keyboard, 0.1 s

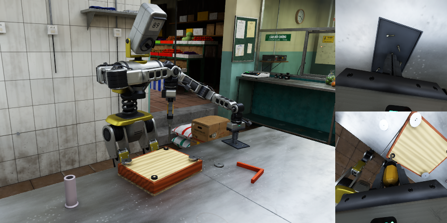R 20 335 1287, 0 100 0, -1 0 -100, 31. L 422 572 1529, 0 100 0, -86 0 -51, 1. Base. Camera 587, 0 25 97, 100 -2 0

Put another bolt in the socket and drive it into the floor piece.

R> x31 L> x1
